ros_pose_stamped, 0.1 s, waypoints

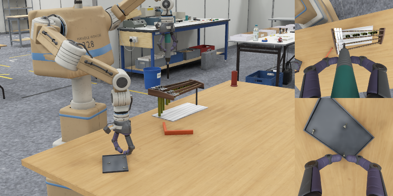R 412 -337 20, 0 0 -100, -92 38 0, 10, tips 0 -13 130, 0 13 130. L 387 220 345, 1 0 -100, 42 91 0, 24, tips 0 22 131, 0 -19 131. Base. Camera 1088 -1554 640, -40 87 -27, 91 41 -3
right_pose: {position: {x: 0.4119, y: -0.3366, z: 0.0202}, orientation: {x: 0.555, y: -0.832, z: 0.000, w: 0.001}}
right_gripper: {position: 0.0098}
right_thumb: {thumb_x: 0.0000, thumb_y: -0.0134, thumb_z: 0.1301}
right_index: {index_x: 0.0000, index_y: 0.0130, index_z: 0.1305}
left_pose: {position: {x: 0.3866, y: 0.2199, z: 0.3453}, orientation: {x: 0.216, y: 0.976, z: -0.002, w: 0.003}}
left_gripper: {position: 0.0236}
left_thumb: {thumb_x: 0.0000, thumb_y: 0.0216, thumb_z: 0.1305}
left_index: {index_x: 0.0000, index_y: -0.0186, index_z: 0.1308}
base: {forward: 0.0000, left: 0.0000, turn_left: 0.000}

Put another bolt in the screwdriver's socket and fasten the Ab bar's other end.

right_pose: {position: {x: 0.4092, y: -0.3416, z: 0.0207}, orientation: {x: 0.449, y: -0.893, z: -0.002, w: -0.007}}
right_gripper: {position: 0.0100}
right_thumb: {thumb_x: 0.0000, thumb_y: -0.0135, thumb_z: 0.1301}
right_index: {index_x: 0.0000, index_y: 0.0133, index_z: 0.1302}
left_pose: {position: {x: 0.3863, y: 0.2189, z: 0.3464}, orientation: {x: 0.215, y: 0.977, z: -0.002, w: 0.002}}
left_gripper: {position: 0.0093}
left_thumb: {thumb_x: 0.0000, thumb_y: 0.0098, thumb_z: 0.1235}
left_index: {index_x: 0.0000, index_y: 0.0021, index_z: 0.1185}
base: {forward: 0.0000, left: -0.0001, turn_left: 0.000}
